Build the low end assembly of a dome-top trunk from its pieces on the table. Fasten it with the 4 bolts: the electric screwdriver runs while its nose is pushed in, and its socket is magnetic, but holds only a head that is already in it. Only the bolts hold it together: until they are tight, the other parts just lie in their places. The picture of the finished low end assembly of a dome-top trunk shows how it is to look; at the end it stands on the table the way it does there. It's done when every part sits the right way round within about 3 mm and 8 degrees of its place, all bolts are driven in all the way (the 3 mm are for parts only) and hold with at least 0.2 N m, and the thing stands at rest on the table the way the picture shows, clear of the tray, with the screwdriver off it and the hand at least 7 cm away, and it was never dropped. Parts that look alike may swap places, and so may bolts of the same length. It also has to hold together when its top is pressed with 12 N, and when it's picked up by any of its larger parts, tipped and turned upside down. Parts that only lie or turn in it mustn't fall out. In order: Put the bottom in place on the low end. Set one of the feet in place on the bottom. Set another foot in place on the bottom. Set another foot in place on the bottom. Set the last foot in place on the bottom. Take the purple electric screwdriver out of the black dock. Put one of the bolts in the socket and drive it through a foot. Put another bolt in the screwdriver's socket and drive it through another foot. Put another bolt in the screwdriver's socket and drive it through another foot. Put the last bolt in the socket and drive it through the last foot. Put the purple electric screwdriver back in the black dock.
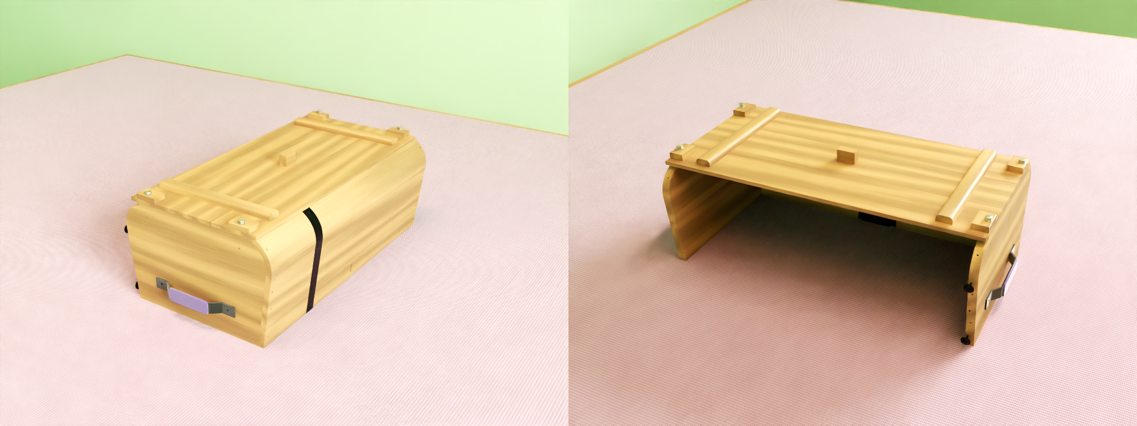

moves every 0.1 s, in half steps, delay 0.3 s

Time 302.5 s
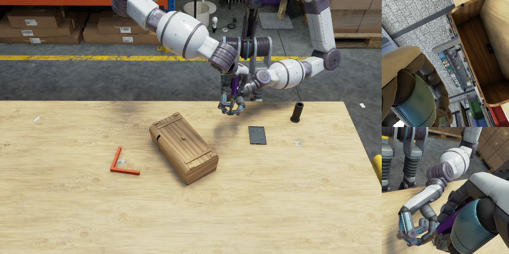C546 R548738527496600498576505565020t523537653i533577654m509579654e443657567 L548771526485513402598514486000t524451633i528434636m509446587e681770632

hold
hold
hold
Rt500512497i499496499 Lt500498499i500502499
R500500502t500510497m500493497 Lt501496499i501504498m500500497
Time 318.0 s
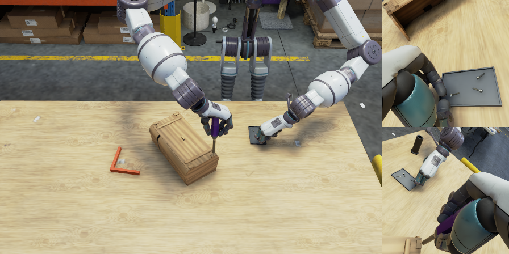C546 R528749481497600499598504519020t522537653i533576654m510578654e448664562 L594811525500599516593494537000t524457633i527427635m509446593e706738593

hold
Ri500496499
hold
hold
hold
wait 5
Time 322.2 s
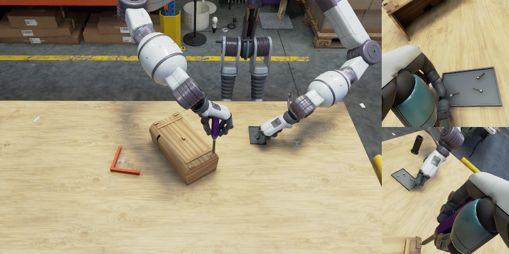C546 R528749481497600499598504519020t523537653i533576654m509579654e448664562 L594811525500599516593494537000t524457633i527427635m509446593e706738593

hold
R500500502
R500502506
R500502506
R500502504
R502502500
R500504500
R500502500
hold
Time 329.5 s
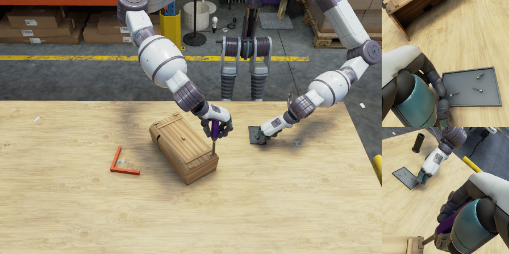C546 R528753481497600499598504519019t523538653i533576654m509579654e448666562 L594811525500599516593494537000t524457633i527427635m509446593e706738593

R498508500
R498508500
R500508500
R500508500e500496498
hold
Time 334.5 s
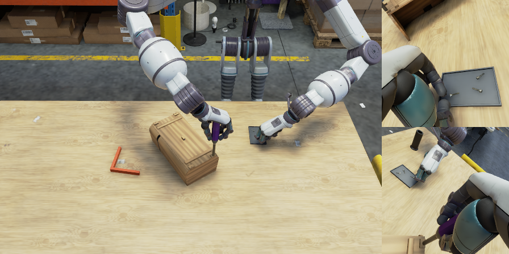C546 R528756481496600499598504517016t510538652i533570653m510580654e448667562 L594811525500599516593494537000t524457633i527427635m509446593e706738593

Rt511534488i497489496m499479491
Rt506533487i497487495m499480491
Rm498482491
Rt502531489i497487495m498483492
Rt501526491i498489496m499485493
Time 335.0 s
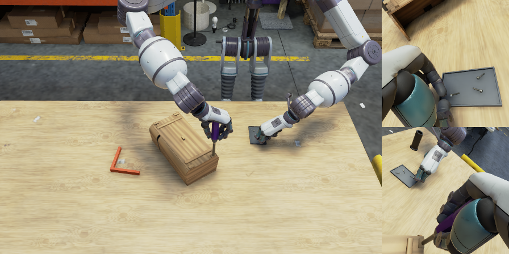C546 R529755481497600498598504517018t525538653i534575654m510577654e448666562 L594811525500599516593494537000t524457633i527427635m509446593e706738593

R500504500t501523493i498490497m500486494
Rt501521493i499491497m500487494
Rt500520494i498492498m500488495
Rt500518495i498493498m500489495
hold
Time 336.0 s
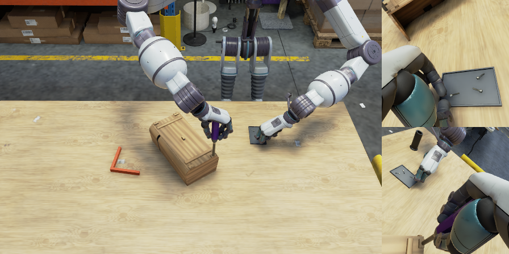C546 R529755481497600498599504517019t524537653i533576654m509578654e448666562 L594811525500599516593494537000t524457633i527427635m509446593e706738593

hold
Ri499495499
hold
hold
hold
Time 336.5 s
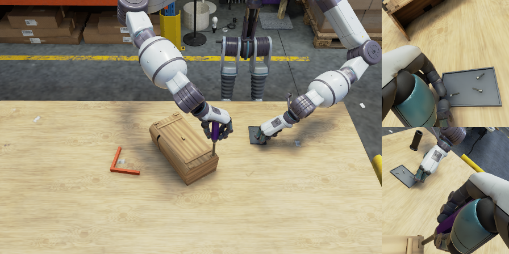C546 R529755481497600498599504517019t523537654i533576654m509578654e448666562 L594811525500599516593494537000t524457633i527427635m509446593e706738593

hold
Rm500490496
hold
hold
hold
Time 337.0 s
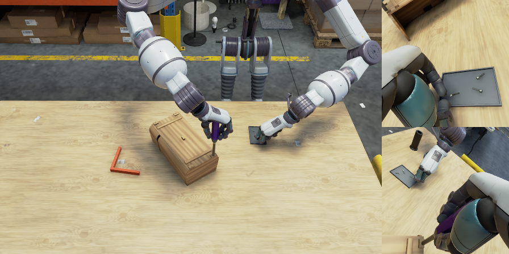C546 R529755481497600498599504517019t523537654i533576654m509578654e448666562 L594811525500599516593494537000t524457633i527427635m509446593e706738593

Rt499516496
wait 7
Rt499516495
hold
hold
hold
hold
R498504502
hold
hold
hold
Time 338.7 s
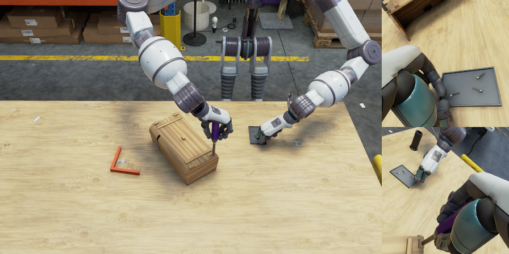C546 R529755481497600498599504517019t523537653i533576654m509578654e448666562 L594811525500599516593494537000t524457633i527427635m509446593e706738593

hold
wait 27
Rt499522494i498492498m499488495
R500506500t501532488i498487495m499483492
R500508502t501534487i498486495m499482492
R498508502t502534487
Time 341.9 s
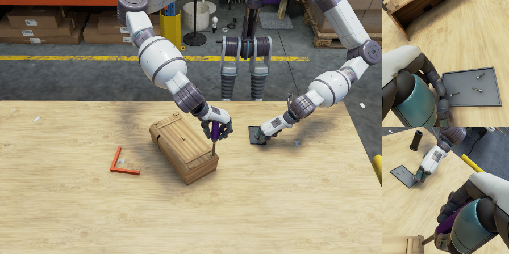C546 R528755481497600498599503517019t522537653i533575654m509578654e448666562 L594811525500599516593494537000t524457633i527427635m509446593e706738593

R498508502
hold
R500510502
R500512500m499481491
R500512500t511533488i497491497
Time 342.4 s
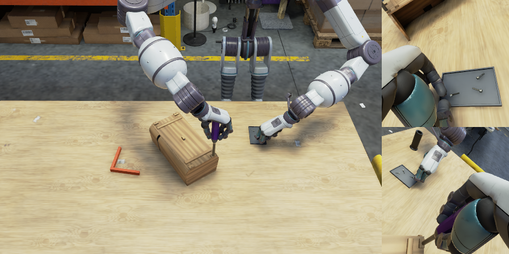C546 R528755481497600498599503517018t521538653i534574654m509578654e448667562 L594811525500599516593494537000t524457633i527427635m509446593e706738593

R500496498t519533489i498494498m497479491
R500496498t521534488i498495498
Rt513534487i498490496
Rt507533487i497486495
Rt504533487
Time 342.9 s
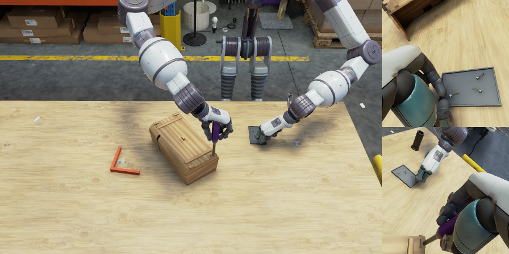C546 R529755481496600499598504517018t521538653i534575654m508578654e448667562 L594811525500599516593494537000t524457633i527427635m509446593e706738593

Rt503531488i497486495m500483492
Rt502526491i498489496m500485493
R500502500t502523492i498490497m501487494
Rt501521493i499491497m501488494
Rt501520494i499492498m500489495
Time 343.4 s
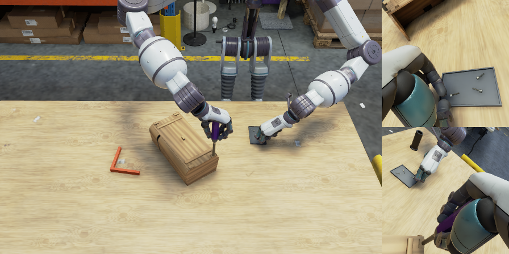C546 R529755481497600498598504517018t524538653i533576654m508577654e448667562 L594811525500599516593494537000t524457633i527427635m509446593e706738593

Rt501519495i499493498
Rt501518495m500489496
Rt501517495i498494498m500490496
hold
Rt500517495
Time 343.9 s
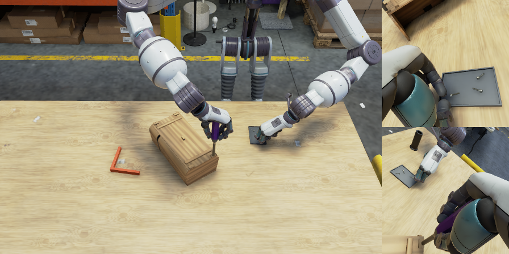C546 R529755481497600498599504517019t523537653i534576654m508578654e448667562 L594811525500599516593494537000t524457633i527427635m509446593e706738593

hold
Rt500516496
hold
Rm500490496
hold
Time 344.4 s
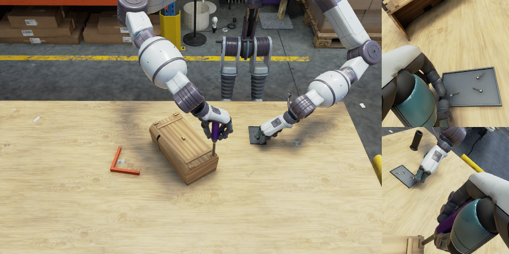C546 R529755481497600498599504517019t523537653i533576654m508578654e448667562 L594811525500599516593494537000t524457633i527427635m509446593e706738593

hold
hold
hold
Ri499495498
hold
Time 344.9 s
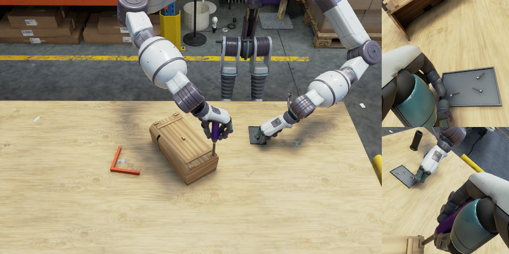C546 R529755481497600498599504517019t523537654i533576654m508578654e448667562 L594811525500599516593494537000t524457633i527427635m509446593e706738593

Rt500516495m500491496
hold
Ri499494499
hold
hold
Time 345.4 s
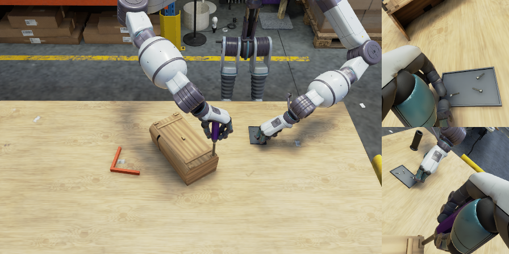C546 R529755481497600498599504517019t523537653i533576654m508578654e448667562 L594811525500599516593494537000t524457633i527427635m509446593e706738593

hold
hold
hold
hold
Rt500516496
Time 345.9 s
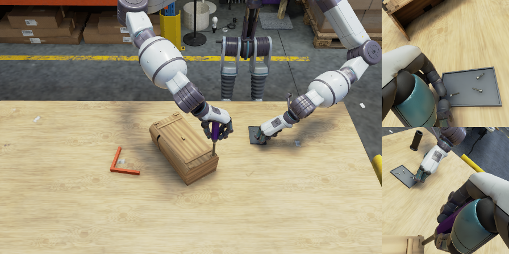C546 R529755481497600499599504517019t522537653i533576654m508578654e448667562 L594811525500599516593494537000t524457633i527427635m509446593e706738593

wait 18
Rt499516495
hold
hold
Rt500516496
hold
hold
hold
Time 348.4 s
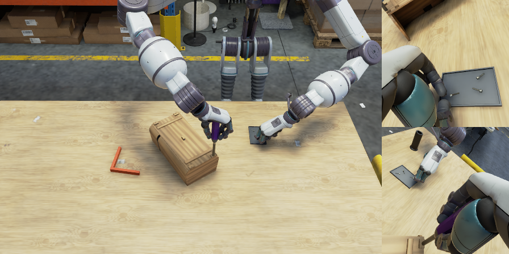C546 R529755481497600499599504517019t522537653i533575654m508578654e448667562 L594811525500599516593494537000t524457633i527427635m509446593e706738593

hold
Rm500491497
hold
R500502502498500502500 L496502502
R504502506494500504500 L486508510
R510502512490500508500 L478514516
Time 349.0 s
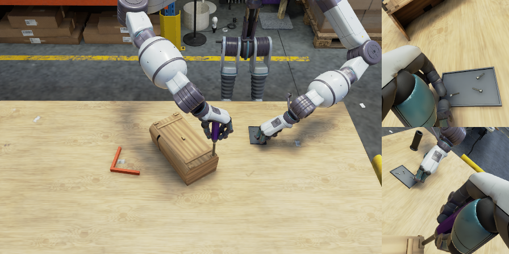C546 R529755481497600498599504517019t522537653i533575654m508578654e448667562 L594811525500599516593494537000t524457633i527427635m509446593e706738593

R516504518486500512500 L478516516
R520504522484500516500 L484516510
R524504524480500520500 L492518504
R527506525480498520500e504458496 L498518502
R527508525480498520500t501516495
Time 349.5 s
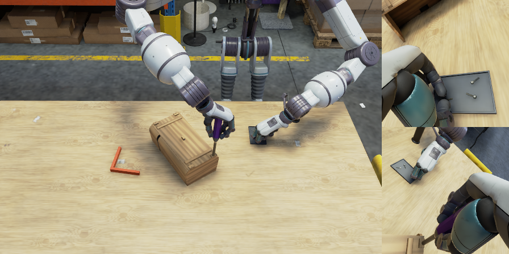C546 R532755485486598488598516515019t521537653i533575654m509578654e446663564 L590814528500599516593494537000t524457633i527427635m509446593e704740594

R525510526480500520500
R522508524480500518500
R518504518484500514500
R514490512488500510500
R508480510492500506500 Li500499501
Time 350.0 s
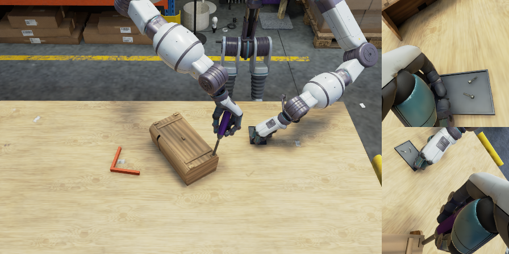C546 R537757490469590470593535511019t521537653i533576654m509578655e448653562 L590816528500599516593494537000t524456633i527427635m509446593e704741594

R504474506496500504500 Lt499501501
R502480504
Rt502516496
hold
hold
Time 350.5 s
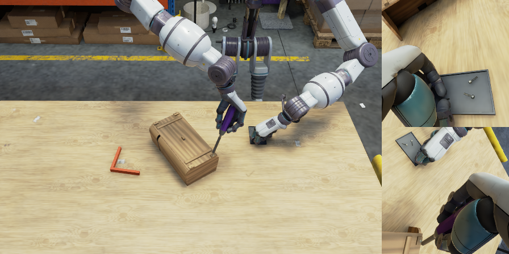C546 R539753492465587466591540509019t521537653i533576654m509578655e449649562 L590816528500599516593494537000t524456633i527427635m509446593e704741594

R502498500
hold
Lt500496500i500504500
Lt500495500i500505500
Li500505500
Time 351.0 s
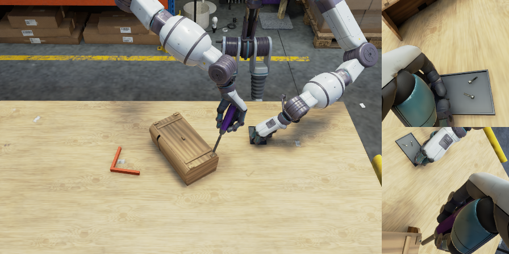C546 R539753492465587466591540509019t522537653i533576655m509578655e449649562 L590816528500599516593494537000t524456633i527427635m509446593e704741594

Lt500496500i501505500
Lt500501500i500500501
Lt500499499i500501499m500500498
L500498500i500502499m500500496
L500502500
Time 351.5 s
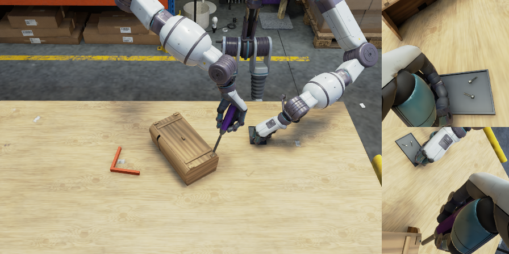C546 R539753492465587466591540509019t522537653i533576655m509578655e449649562 L590816528500599516593494537000t524452633i528433635m509446593e704741594

Lm500500496
Rt501516496 Li500501500
hold
hold
L500492500
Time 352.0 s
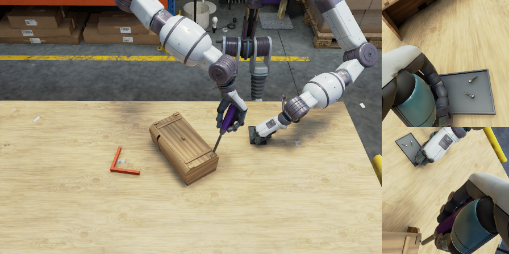C546 R539753492465588466591540509019t522537654i533576655m509578655e449649562 L590816528500599516593494537000t524451633i528435635m509445587e704741594

L500480500
L500462500
L500452500m500500499
L500452500
L500460500
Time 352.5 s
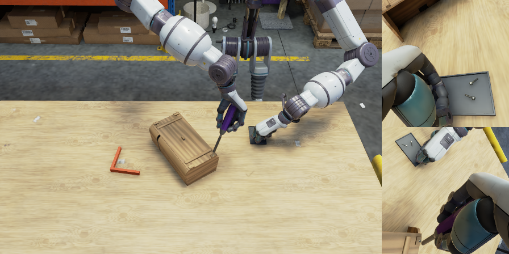C546 R539753491465588466591540509019t522538654i533576655m509578655e449649562 L590811528500599516593494537000t524451633i528434635m509445587e705740594

L500478500
L500492500
hold
Ri498493497
hold
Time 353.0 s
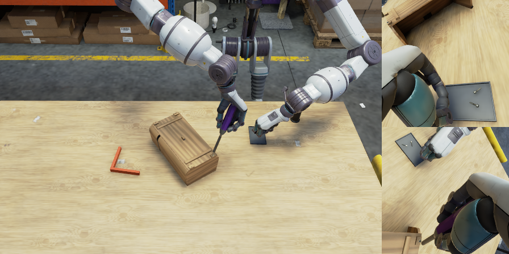C546 R539753492465588466591540509019t522538654i533576655m509578655e449649562 L590804528500599516593494537000t524451633i528434635m509445586e706738592

Ri499493498
hold
hold
hold
hold
hold
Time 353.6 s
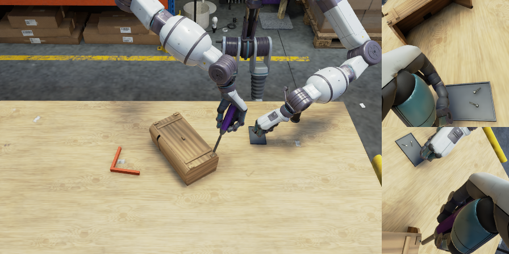C546 R539753492465588466591540509019t522538654i534576654m509578655e449649562 L590804528500599516593494537000t524451633i528434635m509445586e706738592

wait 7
Li500501499
hold
hold
hold
hold
hold
hold
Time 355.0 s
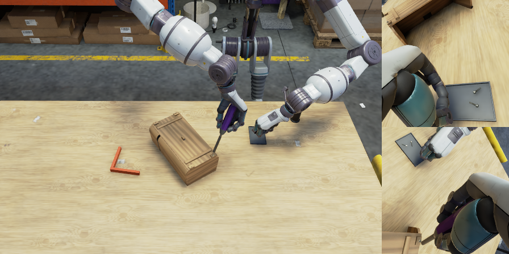C546 R539753492465588466591540509019t522538654i534576655m509578655e449649562 L590804528500599516593494537000t524451633i528435635m509445586e706738592

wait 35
R498488500502496498500 L494496500496500500500
R498474500506492498500e498490506 L488492502490500500500
R498458504512486494500 L482486504482504500500
R502448514516480492500 L476482504474506499500
R509454538520476490500e486498510 L472482509470506499500
R515462558522474490500 L468476507466506499500
R519468572524474488500 L468474505462508499500
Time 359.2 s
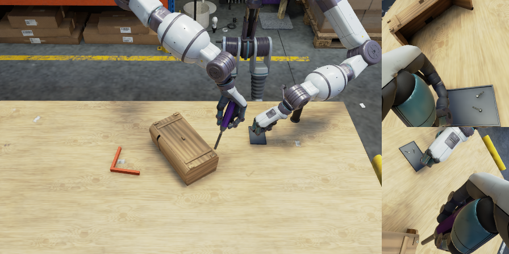C546 R539744494473592470591534523019t522538654i534576655m509578655e447648564 L586801528500600502594499535000t524451633i528435635m509445586e706738594

R522470578524472488500e488508512 L466474505462508499500
R522474580524472488500 L466476507462508499500
R522474580524472490500 L468476505462508499500
R521478576524474490500e500510498 L468478507464508499500
R519478564522476492500 L466478505464508499500
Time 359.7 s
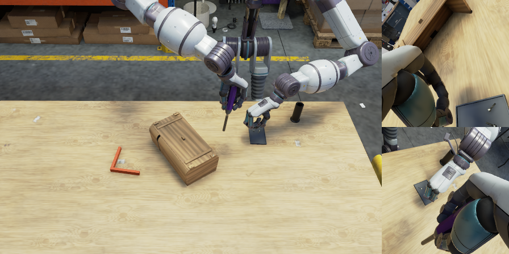C546 R545737513489598484585517550019t522538654i534576655m509578655e444649567 L577794528500595469596508528000t524451633i528435635m509445586e705742598

R515482550518482494500 L466476503462508501500
R511490536514488496500 L466474503462508501500
R504494520508494496500 L468476505462508499500
L468478505462508499500
L468480503462508499500
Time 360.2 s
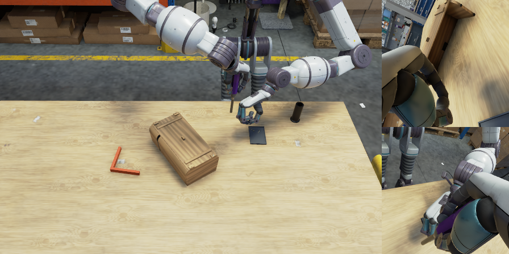C546 R549733526497600497576504565019t522538654i534576655m509578655e443652567 L569788527498582443597515518000t524451633i528435635m509445586e701750604

L466478501462508499500
L468478501462508499500
L470480503462508499500e477526534
L470480503462508499500
L468480503462506501500
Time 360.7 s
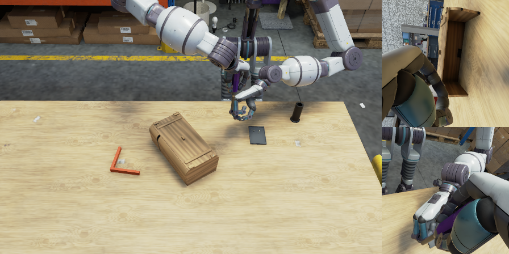C546 R549733527498600498576503565019t522538654i534576655m509578655e443652567 L561781527494559420598518505000t524451633i528435635m509445586e695757612

L466482503464506501500
L466482503464508499500
L470482501464508499500
L474486501468506499500
L482488500476504500500
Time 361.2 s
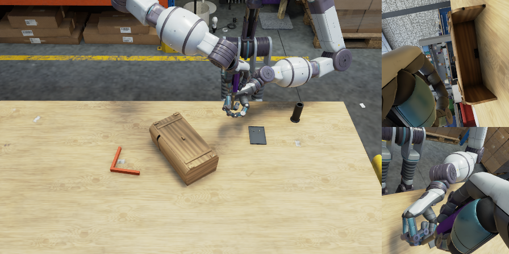C546 R549733527498600498576503565019t522538654i534576655m509578655e443652567 L552775526488531406598517493000t524451633i528435635m509445586e688765622

L488490500484504500500
L492494500492502500500
hold
L500500500498500500500
hold
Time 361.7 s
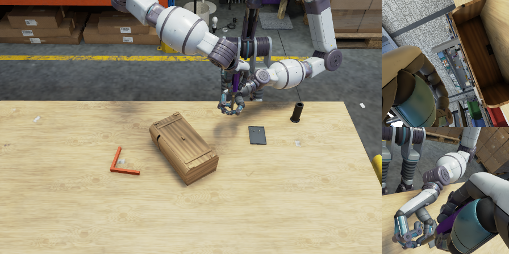C546 R549733527498600498576503565019t522538654i534576655m509578655e443652567 L547771526485513402598514486000t524451633i528435635m509445586e681770630

hold
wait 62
R496502502
R492506502
R490508502
R494506500
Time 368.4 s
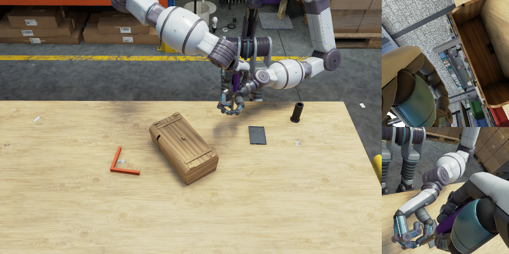C546 R549733527498600498576503565019t522538654i534576655m509578655e443652567 L547771526485512402598514486000t524451633i528435635m509445586e681770630

R496506500
R498506500
R500506500
R500504500
R500504500
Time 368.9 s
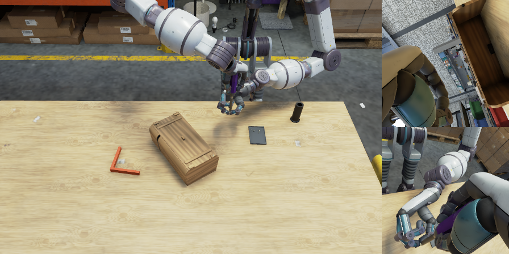C546 R547735527498600498576503565019t522538654i534576655m509578655e442654568 L547771526485512402598514486000t524451633i528435635m509445586e681770630

R498504500
R500504502
R500502502
R500502502
hold
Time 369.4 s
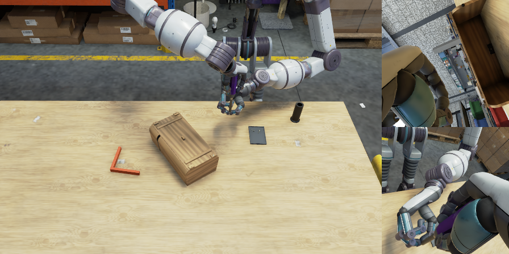C546 R547737527498600498576503565019t522537654i534576654m509578655e442654568 L547771526485512402598514486000t524451633i528435635m509445586e681770630

hold
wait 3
Rt501514496i498494498m500491497 Lt500497499i500501499
R500502500t501512497i499495498m500492497 Li500502499m500500498
R500504500t501511497i499496498m500493497e502496496 Lm500500497
R500506500t501510498i499496499 Lm500500497
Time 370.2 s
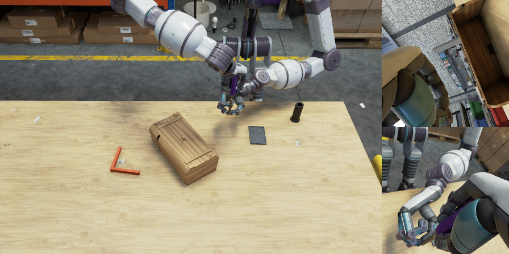C546 R547737528498600498576503565019t522537654i534576654m509578655e442655568 L547771526485512402598514486000t524451633i528435635m509445586e681770631

R500506500t500509498i499497499m500494498
R500504500
R500506500t500509498m500495498 Lm500500499
R500508500
R498508500t500508498
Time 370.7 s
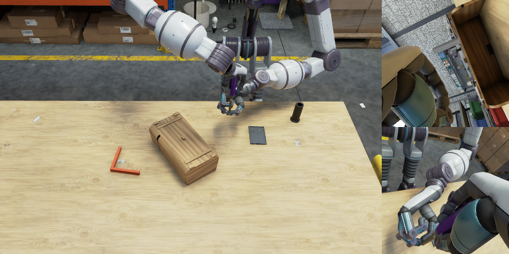C546 R547738527498600498576503565020t522537654i533576654m509578655e442654568 L547771526485512402598514486000t525451633i528435635m509445583e681771630

R500510502
R500510502
Ri500498500
hold
Lt499496498m500499499
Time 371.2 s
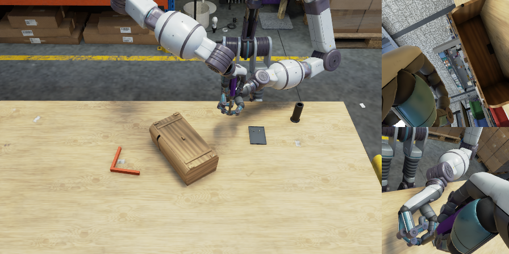C546 R547739527498600498576503565020t522536654i533576654m509578654e443655567 L547771526485512402598514486000t526451633i528435635m509445582e681771631

Lt498497499
hold
Ri499498499
R500500502 Lt498496498
R500494502 Li500502499
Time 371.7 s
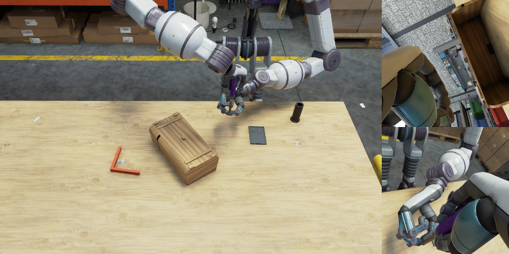C546 R547739527498600498576503565020t522537654i534576654m509578654e442655567 L547771526485512402598514486000t527451633i528434635m509444581e681771631

R500492502 Lt499496498m500500499
R500492502 Lt499496498m500500498
hold
hold
Lm500500499
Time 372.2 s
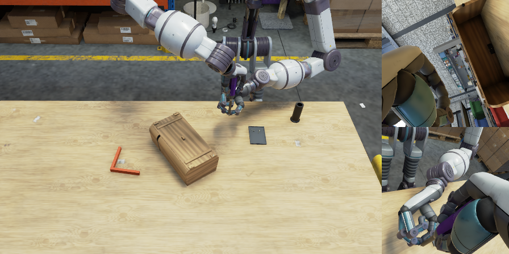C546 R547738528498600498576503565020t522536654i533576654m509578654e442654568 L547771526485512402598514486000t525450633i528436634m509444581e681771630

L500502500
Rt501509498
hold
Lt499498499i500501500m500500501
Lm500500502
Lm500501503
